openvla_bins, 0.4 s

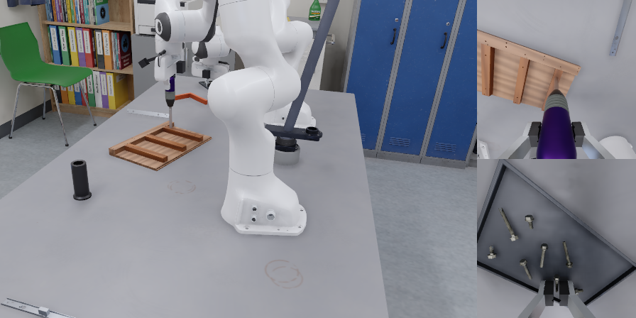R -138 -364 2139, -5 90 44, 89 24 -40, 6. L -239 -262 1520, -4 90 43, 19 -41 89, 35. Camera 632, 5 -90 -44

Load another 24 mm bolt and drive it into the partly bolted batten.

128 128 128 128 128 128 26 128 129 128 128 128 128 1
